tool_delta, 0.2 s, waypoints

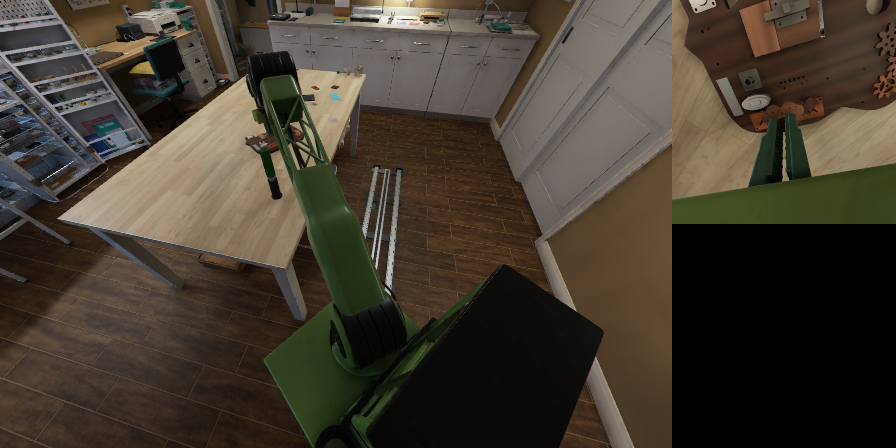R -348 642 1120, 0 100 1, 76 -1 65, 7. Base. Camera 710, 0 78 63, 100 0 0

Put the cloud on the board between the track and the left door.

R500499500500500500498 B516479502
